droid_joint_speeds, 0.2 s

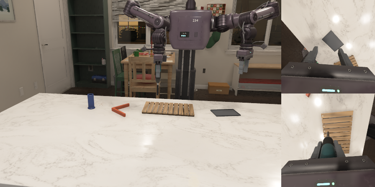R joints 111 33 -121 93 -70 17 58, 522 -182 998, 0 0 -100, -100 0 0, 33. L joints 118 57 -121 107 -79 11 12, 463 295 1022, 1 0 -100, 81 -58 0, 60. Torso joints 782. Base. Camera 1772 -85 1273, -94 -15 -30, -16 99 0

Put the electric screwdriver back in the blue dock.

[0.13, 0.56, -0.15, 0.16, -0.05, -0.07, -0.44, 1.00, 0.01, 0.00, 0.00, 0.00, -0.01, 0.01, 0.00, 0.45, -0.006, 0.000, 0.000, 0.00]
